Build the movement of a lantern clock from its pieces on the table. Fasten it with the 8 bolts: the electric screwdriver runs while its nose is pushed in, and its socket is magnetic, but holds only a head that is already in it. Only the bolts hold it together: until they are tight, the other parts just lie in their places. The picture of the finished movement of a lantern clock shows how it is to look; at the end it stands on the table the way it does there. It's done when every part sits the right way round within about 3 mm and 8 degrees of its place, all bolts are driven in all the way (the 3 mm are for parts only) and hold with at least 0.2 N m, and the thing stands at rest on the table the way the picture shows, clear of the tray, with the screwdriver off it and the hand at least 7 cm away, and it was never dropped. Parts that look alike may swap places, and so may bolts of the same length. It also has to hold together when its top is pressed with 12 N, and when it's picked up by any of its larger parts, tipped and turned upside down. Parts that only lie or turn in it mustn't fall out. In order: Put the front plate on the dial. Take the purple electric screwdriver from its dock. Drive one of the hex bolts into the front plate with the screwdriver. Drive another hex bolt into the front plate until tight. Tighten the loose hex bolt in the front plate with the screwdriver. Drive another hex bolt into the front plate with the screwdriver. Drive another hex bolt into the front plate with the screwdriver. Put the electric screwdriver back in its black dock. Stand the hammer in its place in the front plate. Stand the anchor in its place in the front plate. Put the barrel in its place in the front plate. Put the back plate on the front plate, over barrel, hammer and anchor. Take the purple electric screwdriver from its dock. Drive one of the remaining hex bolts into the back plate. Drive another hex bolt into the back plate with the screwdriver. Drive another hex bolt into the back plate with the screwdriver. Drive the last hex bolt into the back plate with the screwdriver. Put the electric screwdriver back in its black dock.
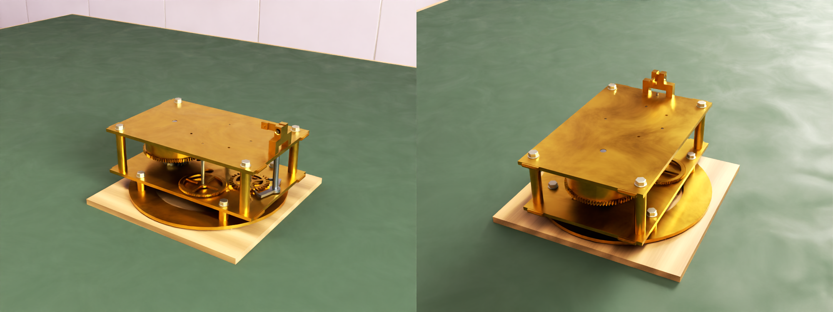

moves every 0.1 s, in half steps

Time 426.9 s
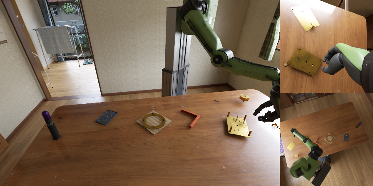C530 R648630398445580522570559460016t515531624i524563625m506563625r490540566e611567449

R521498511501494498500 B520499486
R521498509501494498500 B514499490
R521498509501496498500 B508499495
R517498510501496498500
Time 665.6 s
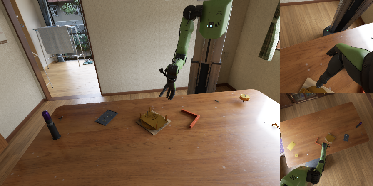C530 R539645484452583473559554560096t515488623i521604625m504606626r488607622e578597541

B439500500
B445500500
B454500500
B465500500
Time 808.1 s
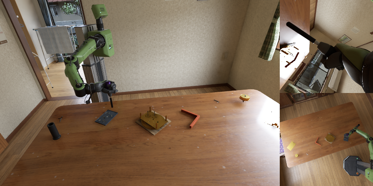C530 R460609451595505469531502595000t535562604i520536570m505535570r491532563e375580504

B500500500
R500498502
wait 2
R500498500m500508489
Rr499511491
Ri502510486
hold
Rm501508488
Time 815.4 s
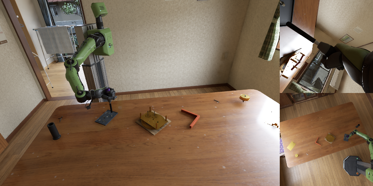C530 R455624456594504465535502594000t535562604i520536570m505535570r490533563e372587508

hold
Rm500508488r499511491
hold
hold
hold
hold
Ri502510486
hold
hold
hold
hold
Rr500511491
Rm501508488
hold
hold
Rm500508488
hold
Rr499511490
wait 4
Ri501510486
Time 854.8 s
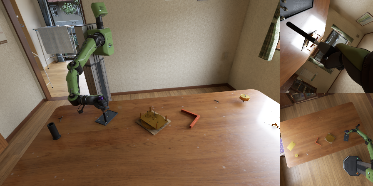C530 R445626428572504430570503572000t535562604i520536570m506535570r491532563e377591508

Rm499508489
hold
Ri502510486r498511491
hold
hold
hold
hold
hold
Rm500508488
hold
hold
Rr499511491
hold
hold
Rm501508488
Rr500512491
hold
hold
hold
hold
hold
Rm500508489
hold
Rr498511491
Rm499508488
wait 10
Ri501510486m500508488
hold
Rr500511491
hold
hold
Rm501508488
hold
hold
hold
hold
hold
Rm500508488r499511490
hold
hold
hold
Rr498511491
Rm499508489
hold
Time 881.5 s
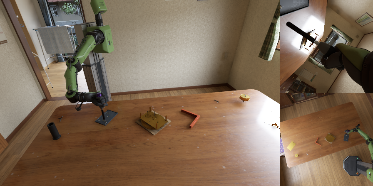C530 R443620428572504431569503572000t535563603i520536570m505535570r490532563e376585508

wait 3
Rm500509489
Ri501510486r499512491
hold
R499500504499498502500
R500504508497498503500
R501506512491496506500m501508488
R506510515486494510500r500511491
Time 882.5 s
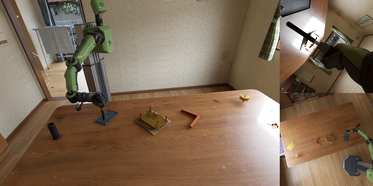C530 R443621429573503432568507573000t535563603i519536570m505535570r491532563e376585509

R509510518479492514500
R512514522475490515500
R515516525473490515500
R517516527471490518500i502510486m500508488
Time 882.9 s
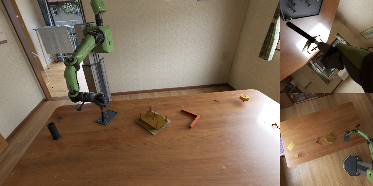C530 R446624434577498437561526574000t535563603i520536570m506535570r491532563e373583509

R518516529470488518500
R516518531470488518500
R514520531471486516500r499511491
R512518532471486516500
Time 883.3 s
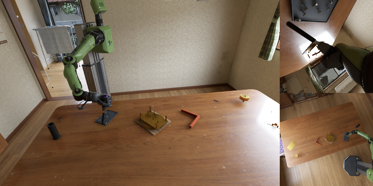C530 R450628440583494445551549571000t535563603i520536570m506535570r491532563e370581509

R515520533469486516500
R516522537469486516500
R514524540471486516500m499508488r498511491
R514522538471486516500
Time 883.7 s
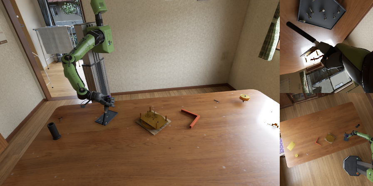C530 R453632448589492455538569562000t535563603i520536570m506535570r491532563e368578509

R514524540469486514500
R515526544469486514500
R513532550469488514500
R512536555469488514500
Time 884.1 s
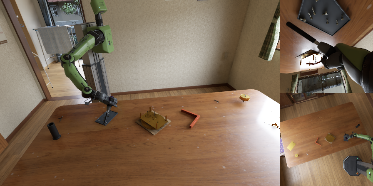C530 R456638457593491465525585547000t535563603i520536570m505535570r490532563e366577509

R507538560472490513500
R505538561476492512500m500508488
R502536555480494511500r499511491
R501528545485496508500
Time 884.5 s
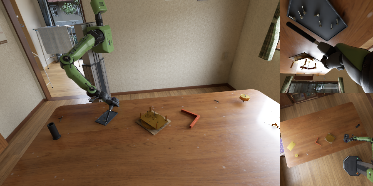C530 R458646470596493472516594531000t535563603i520536570m505535570r490532563e363580512

R500518533491498506500i501510486
R500510523495498505500
hold
R499500504r500511491
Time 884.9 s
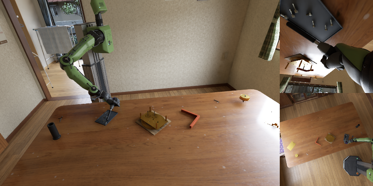C530 R458649475596494474513595527000t535563603i519536570m505535570r490532563e362581513

hold
Rm501508488
R500498500499500502500
hold
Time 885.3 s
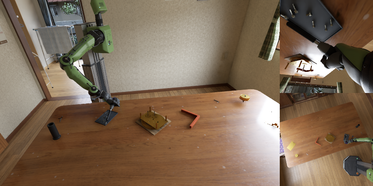C530 R458649475596495474513595527000t535563603i520536570m506535570r491532563e362581513

hold
Ri502510486
Rr499511491
Rm500508488
hold
hold
hold
hold
hold
Rm499508488r498511491
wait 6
Rm500508488
Rr499511491
hold
hold
hold
hold
Rm501508488r500511491
hold
hold
hold
hold
Ri501510486
hold
Rm500508488
Rr499511490
hold
hold
Rm499508489
hold
Rr498511491
hold
hold
hold
hold
hold
Rm501508489
Rr499512491
hold
hold
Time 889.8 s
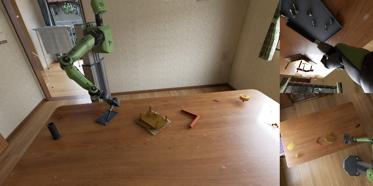C530 R458649475596495474513596527000t535563603i520536570m506535570r491532563e362581513

hold
hold
Rr500511491
hold
Ri502510487
hold
hold
Rm499508488
Ri502510486r499511491
hold
hold
hold
hold
hold
Ri501510486r498511491
hold
Rm500508488
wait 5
Rr499511491
Rm501508488
hold
hold
hold
Rr500511491
hold
Rm500508488
hold
hold
Ri502509485
Rr499511491
hold
hold
hold
R500500502500500500500m499508488
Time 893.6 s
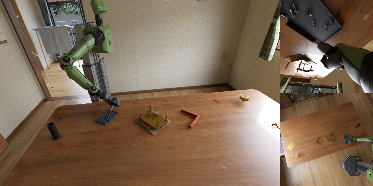C530 R458649475596495474513596527000t535563603i520536570m506535570r491532563e362581513

R500502500500502498500
R498504500497502497500r498511491
R496510499497504495500
R496512499496506493500
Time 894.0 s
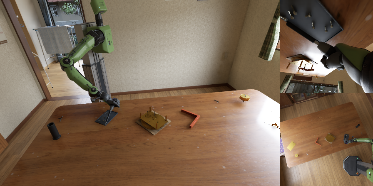C530 R457651474595490472517595525000t535563603i520536570m505535570r490532563e361585515

R496512501498504492500
R500510502498502492500
R502506500499502496500
R503500495500502498500i501510486m500508488
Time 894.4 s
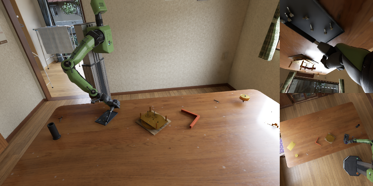C530 R457652474594486470522595523000t535563603i520536570m505535570r490532563e360591518

R500496494
R498496492r500511491
R497498495501500498500
R497498495m501508489
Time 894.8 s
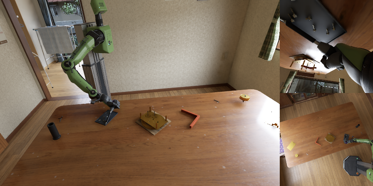C530 R457652473594484470523595523000t535563603i520536570m505535570r491532563e360591518

R499498496
R499498496
R499498496r499511490
R499498496
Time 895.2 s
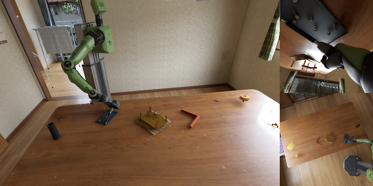C530 R457652472594484470523595523000t535563603i520536570m506535570r491532563e361591518

R499498496500500498500
R499498496
R499496496
R499496494i502510486
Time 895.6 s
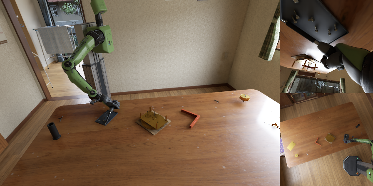C530 R457652471594483469524594522000t535563603i520536570m506535570r491532563e361592518

hold
hold
R498498499500498500500
Rm500508488
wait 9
Rm499509489
hold
hold
hold
hold
Rm500508489
hold
hold
hold
Rm501508488
Ri501510487r499511491
hold
hold
hold
